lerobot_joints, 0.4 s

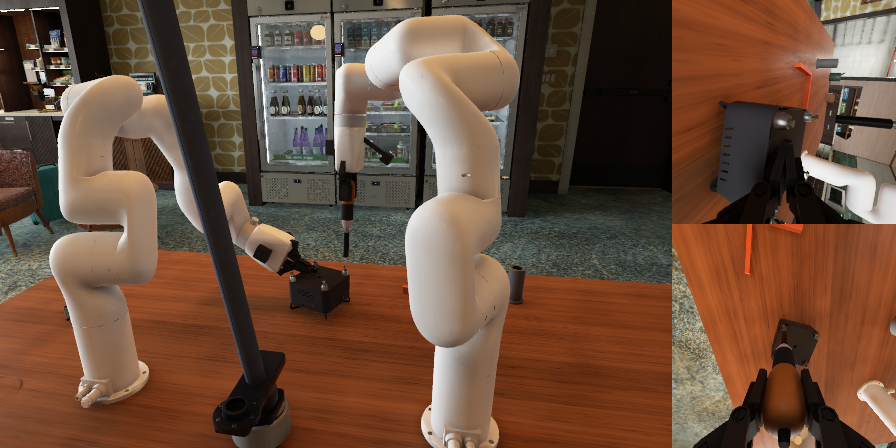R joints 63 7 -34 98 8 81 -58, 475 -66 301, -9 3 -100, -99 8 9, 34. L joints -11 18 26 135 82 54 -57, 449 52 99, -4 -89 -46, -2 -46 89, 4. Camera -569 -264 582, 92 20 -33, 21 -98 -2
{"right_j1.pos": 62.7, "right_j2.pos": 6.6, "right_j3.pos": -34.3, "right_j4.pos": 97.8, "right_j5.pos": 7.7, "right_j6.pos": 80.7, "right_j7.pos": -58.2, "right_grip.pos": 38, "left_j1.pos": -10.5, "left_j2.pos": 18.4, "left_j3.pos": 25.6, "left_j4.pos": 134.9, "left_j5.pos": 81.7, "left_j6.pos": 53.5, "left_j7.pos": -56.8, "left_grip.pos": 4}

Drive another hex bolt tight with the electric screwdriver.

{"right_j1.pos": 62.6, "right_j2.pos": 6.8, "right_j3.pos": -33.8, "right_j4.pos": 100.3, "right_j5.pos": 7.9, "right_j6.pos": 78.0, "right_j7.pos": -57.7, "right_grip.pos": 0, "left_j1.pos": -10.3, "left_j2.pos": 18.7, "left_j3.pos": 25.6, "left_j4.pos": 135.1, "left_j5.pos": 81.7, "left_j6.pos": 53.0, "left_j7.pos": -56.9, "left_grip.pos": 6}
